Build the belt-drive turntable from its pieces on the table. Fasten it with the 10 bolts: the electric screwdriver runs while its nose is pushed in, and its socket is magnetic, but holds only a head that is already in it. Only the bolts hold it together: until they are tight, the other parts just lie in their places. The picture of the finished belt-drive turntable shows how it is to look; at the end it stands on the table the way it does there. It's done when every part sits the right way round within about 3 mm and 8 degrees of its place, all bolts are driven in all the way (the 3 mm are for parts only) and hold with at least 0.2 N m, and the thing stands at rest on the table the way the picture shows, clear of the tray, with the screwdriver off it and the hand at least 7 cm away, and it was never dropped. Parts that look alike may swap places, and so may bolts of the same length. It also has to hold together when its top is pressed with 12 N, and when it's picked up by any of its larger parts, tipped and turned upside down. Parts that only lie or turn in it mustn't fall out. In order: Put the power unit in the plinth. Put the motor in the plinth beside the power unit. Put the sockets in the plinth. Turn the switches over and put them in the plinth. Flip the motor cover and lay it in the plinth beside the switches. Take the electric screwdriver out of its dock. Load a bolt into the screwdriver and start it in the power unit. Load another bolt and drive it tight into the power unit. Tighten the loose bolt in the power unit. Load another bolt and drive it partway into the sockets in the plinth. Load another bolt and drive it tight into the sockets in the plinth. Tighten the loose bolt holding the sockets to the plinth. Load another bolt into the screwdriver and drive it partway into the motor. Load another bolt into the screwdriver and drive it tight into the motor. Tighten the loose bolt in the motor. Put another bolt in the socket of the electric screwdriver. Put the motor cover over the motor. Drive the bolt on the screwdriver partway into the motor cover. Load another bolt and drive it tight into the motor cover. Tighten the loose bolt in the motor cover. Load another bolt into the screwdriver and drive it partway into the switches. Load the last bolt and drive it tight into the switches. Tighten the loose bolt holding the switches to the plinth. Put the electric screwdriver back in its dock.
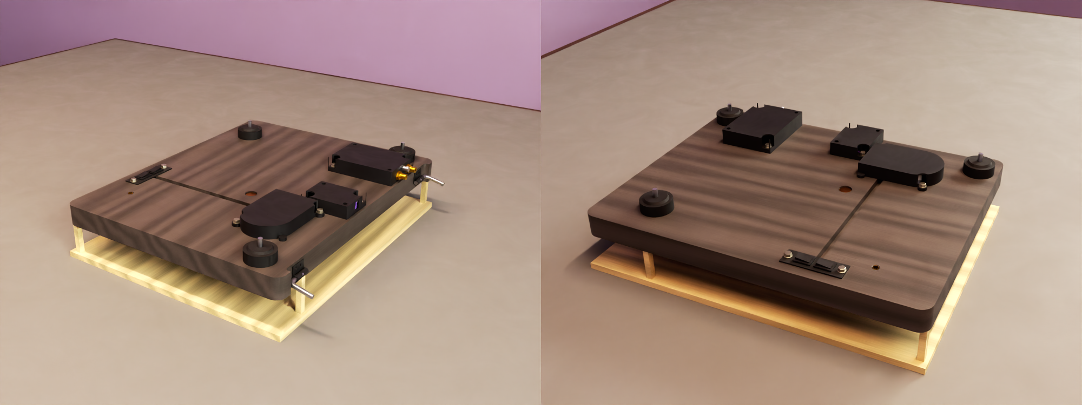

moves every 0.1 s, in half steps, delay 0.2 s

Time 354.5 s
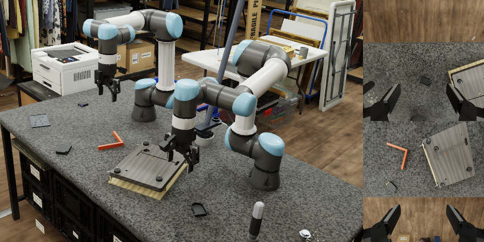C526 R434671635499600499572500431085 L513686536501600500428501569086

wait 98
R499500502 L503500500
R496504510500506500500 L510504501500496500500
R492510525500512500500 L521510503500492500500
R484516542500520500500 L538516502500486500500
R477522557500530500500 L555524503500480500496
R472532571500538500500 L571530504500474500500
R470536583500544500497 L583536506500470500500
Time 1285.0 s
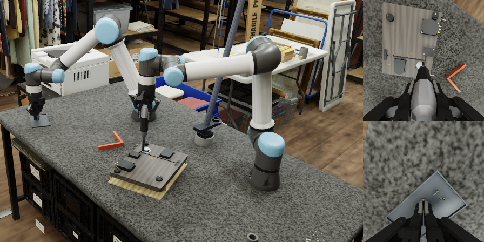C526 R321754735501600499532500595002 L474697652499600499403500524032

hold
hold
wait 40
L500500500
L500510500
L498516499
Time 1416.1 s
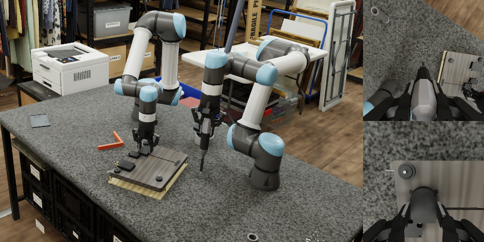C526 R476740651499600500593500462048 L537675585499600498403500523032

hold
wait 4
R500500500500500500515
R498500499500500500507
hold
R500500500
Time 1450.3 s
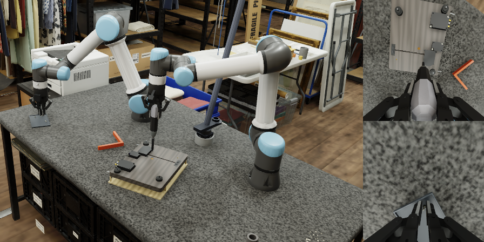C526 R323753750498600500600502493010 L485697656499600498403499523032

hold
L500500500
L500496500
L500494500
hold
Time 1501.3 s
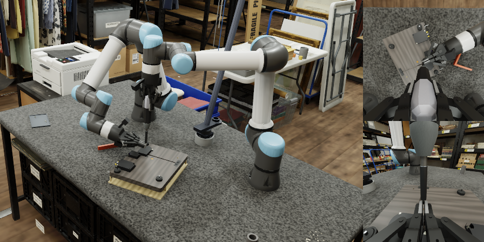C526 R475729642595523477476499403002 L478680642498600499427499569032

L496500499
L496500502
hold
L502500504
L503500503
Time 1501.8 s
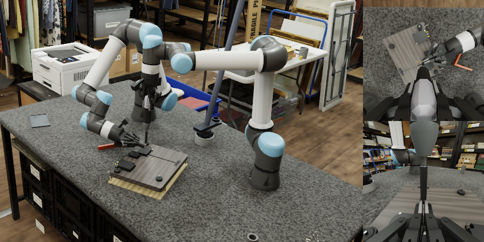C526 R475729642595523477476499403002 L477680642499600499427500569032

L503500500
L503500497
L500500497
L497500497
L496500502
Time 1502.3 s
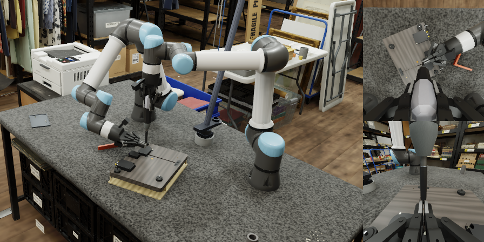C526 R475729642594523477476499403002 L478680642498600499427499569032

hold
L500500503
L502500501
hold
L501500498
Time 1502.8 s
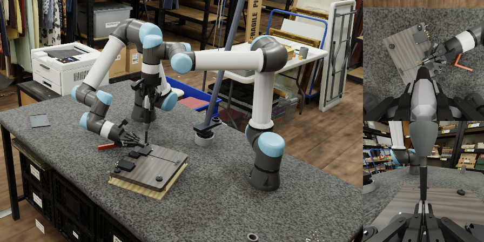C526 R475729642595523477476499403002 L477680642499600499427500569032

hold
L498500499
hold
L499500502
L502500501
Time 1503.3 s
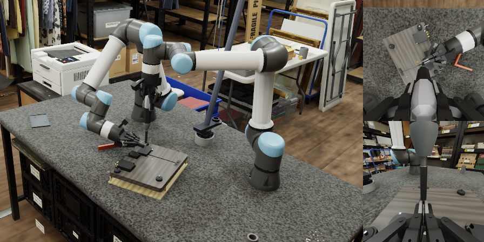C526 R475729642595523477476499403002 L477680642499600499427500569032

hold
hold
L500502500500508500500
L498502499500526500500
L498502499500542500500
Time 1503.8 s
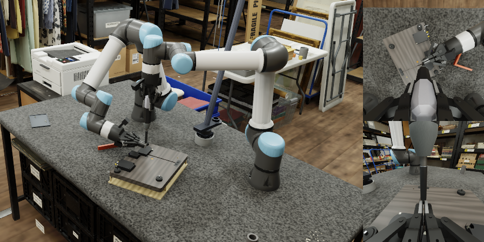C526 R475729642595523477476499403002 L478680642498600499428500569032

L500502500500550500500
L500504500500550500500
L500504500500544500500
L500504500500528500500
L500502500500500500500
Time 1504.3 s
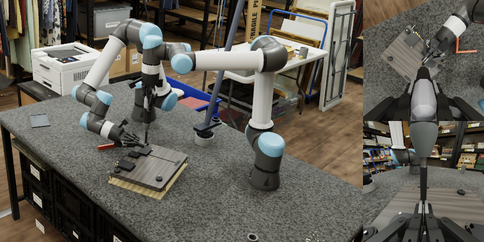C526 R475729642594523477476499403002 L477680642499600500462500592032

L500502500500484500500
hold
hold
L500502500500498500500
hold
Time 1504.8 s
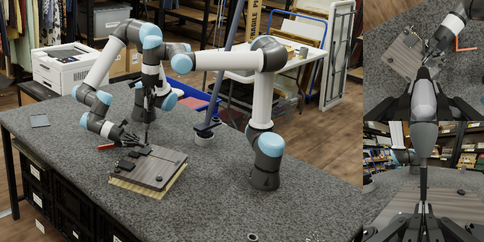C526 R475729642594523477476499403002 L477680642499600500463500593032

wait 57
L500500500
L500498500
L500498500
L500498500500498500500
L500498500500478500500
L500498500500450500500
L500496500500436500500
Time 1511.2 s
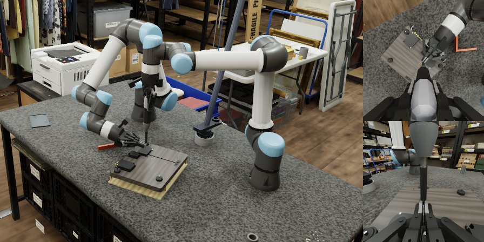C526 R475729642595523477476499403002 L477680642499600500462500592032

L500494500500434500500
L500496500500454500500
L500498500500482500500
hold
L500498500
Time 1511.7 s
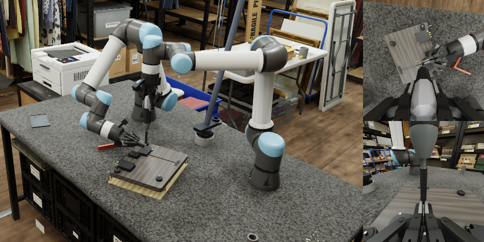C526 R475729642595523477476499403002 L477680642499600499421500561032

L502498501
L503498500
L501498498
L498498496
L496498499
L496498502
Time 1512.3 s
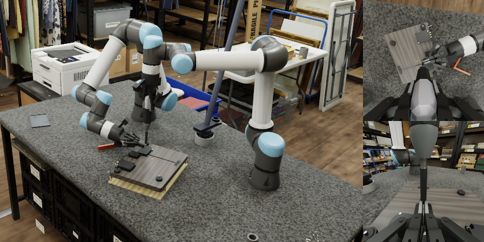C526 R475729642595523477476499403002 L478680642499600499421499561032

L499498504
L502498504
L504498501
L504498498
L501498496
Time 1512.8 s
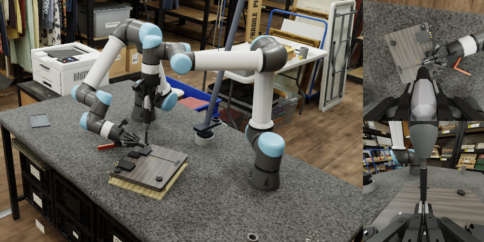C526 R475729642595523477476499403002 L477680643499600498421500561032

hold
L497498500
hold
L499500502
hold
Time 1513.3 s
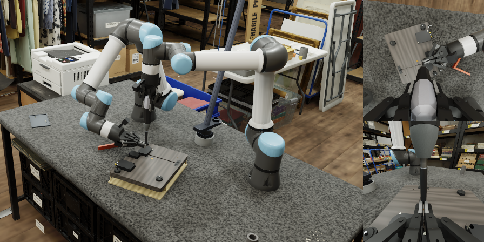C526 R475729642595523477476499403002 L477680642499600499421500561032

L502500501
hold
L501500498
L498500499
hold
L497498500
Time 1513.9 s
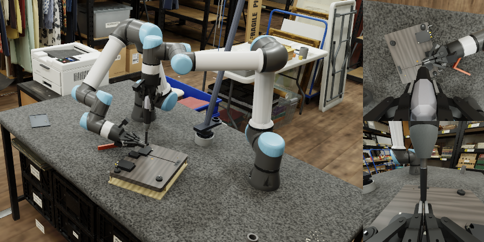C526 R475729642595523477476499403002 L477681642499600499421500561032

L499498502
L500500503
L502500501
hold
L500500500500514500500
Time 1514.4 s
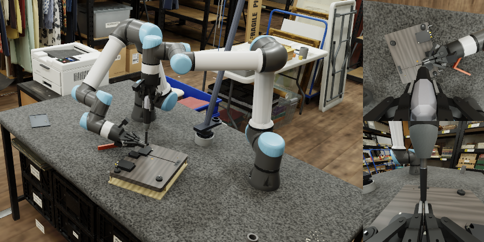C526 R475729642595523477476499403002 L477681643499600498421500561032

L500500500500532500500
L498500499500546500500
L498500499502552501500
L500502500502548501500
L500500500502540501500
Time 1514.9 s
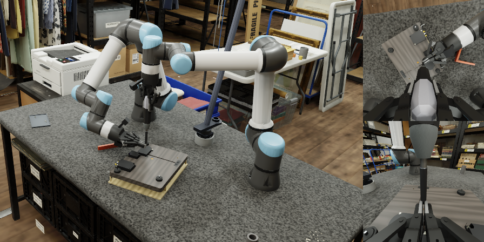C526 R475729642594523477476499403002 L477681642499600499440500580032

L500500500500516500500
L500500500500490500500
L500502500500484500500
hold
hold
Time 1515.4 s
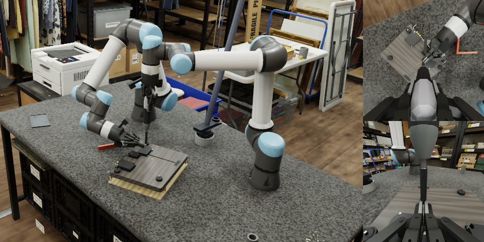C526 R475729642595523477476499403002 L477681642499600499454500589032

hold
hold
hold
L500500500
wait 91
R500500500498500499514
hold
R500500500500500500504
hold
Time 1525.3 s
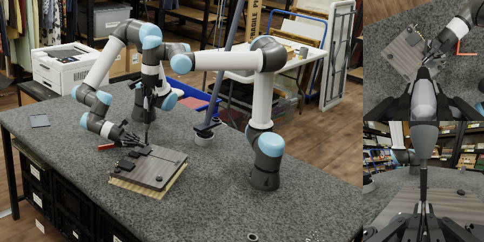C526 R475729642595522477476498403019 L477681642499600499452500588032

L500494500500500503500
L500488500
L498476499
L500466497
L501462498
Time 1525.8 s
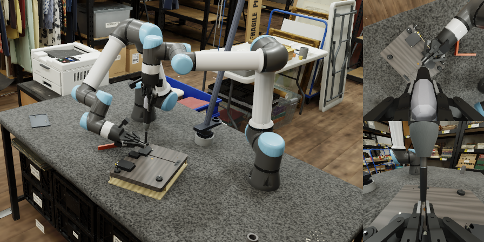C526 R475729642595523477476498403007 L477680642498600500452500588032

L502466501
L499476502
hold
L500496500
hold
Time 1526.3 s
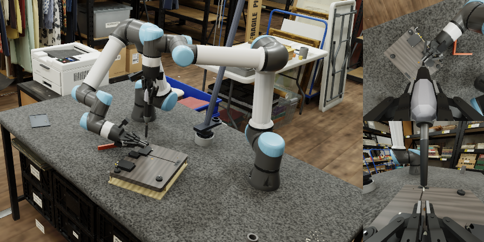C526 R475729642595523477476498403007 L477672642498600500452500588032

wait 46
R496500502
R493500502
R490500502
R482500505 L497500500500496500500
R471502512496498505500 L495506503500488500500
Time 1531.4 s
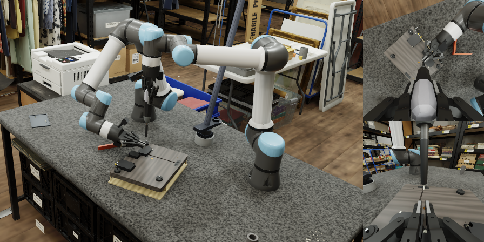C526 R474729643595523476476498403007 L477672642498600500452500588032

R460504521491496508500 L490516505500478500500
R450504530485494514500 L483524507500462500500
R439506539480492520500 L478532510501448498500
R428506546473488524500 L473538513500438500500
R420508552469486529500 L473542513500436500500
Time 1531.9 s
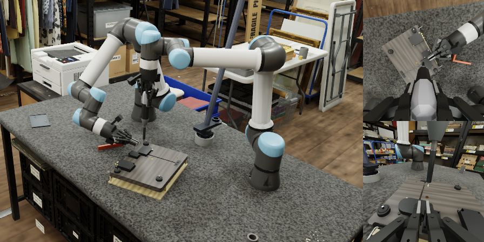C526 R463730648593528477480488403007 L474677643499600499433500574032

R416510556469484532500 L475538513500442500500
R413512557469482532500 L479532511500450500500
R411512555469480532500 L485522508500464500500
R413512554472480532500 L493512505500480500500
R413512554472478532500 L497502503500492503500
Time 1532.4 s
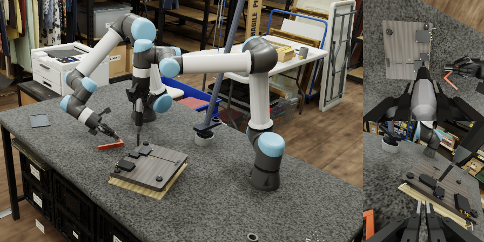C526 R442733661587544478497460408007 L468687646499600498406500533032

R413512554472476532500
R414510555474474530500 L500496500500500500500
R414512555476474530500
R412514558476472530500
R412514561478470531500 L500498500
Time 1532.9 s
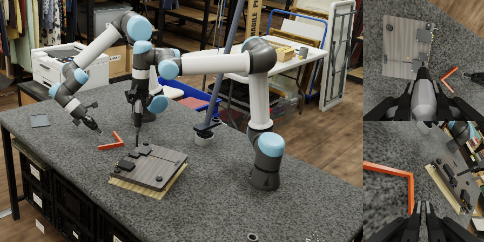C526 R418736676576562480529441425007 L467688647499600498403499524032

R414510558478470531500
R416508554479468530500
R413508554482468530500
R411510555482466530500
R414510555484466531500
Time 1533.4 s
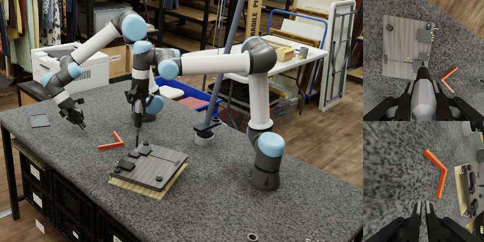C526 R394739692561577484563440451007 L467689647499600498403499524032

R411510555485466529500
R410510554486464528500
R411512555489462528500
R410510557491462529500
R410510557492462527500
